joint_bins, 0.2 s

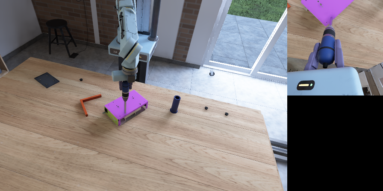R joints -17 56 7 53 -32 85 -31, 697 228 257, 1 -1 -100, -49 87 -1, 34. Torso joints 569. Base. Camera 1325 427 825, -71 -14 -69, -26 96 7

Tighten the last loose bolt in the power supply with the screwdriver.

128 128 128 129 128 127 128 0 128 128 128 128
